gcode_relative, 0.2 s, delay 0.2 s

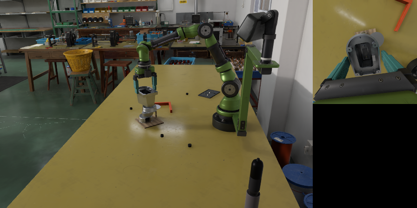R 443 11 199, 0 0 -100, -80 -60 0, 94. Camera 173 1244 648, 16 -91 -39, -99 -16 -4

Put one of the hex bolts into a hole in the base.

G91 G1 X-1.8 Y-3.7 Z10.8 A0.0 B0.0 C-2.5 S94.0
